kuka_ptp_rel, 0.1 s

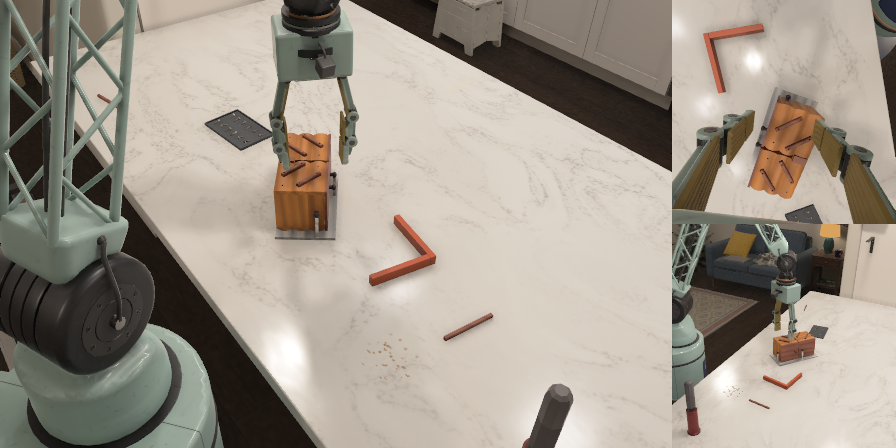R joints 16 16 132 0 32 -42, 524 -140 176, 1 0 -100, -42 91 0, 91. Torso joints 11. Base. Camera -384 -426 822, 73 20 -65, 26 -97 0

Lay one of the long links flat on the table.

PTP_REL {A1 1.49, A2 -0.24, A3 0.31, A4 0.02, A5 -0.11, A6 6.39}
GRIP(96.8)
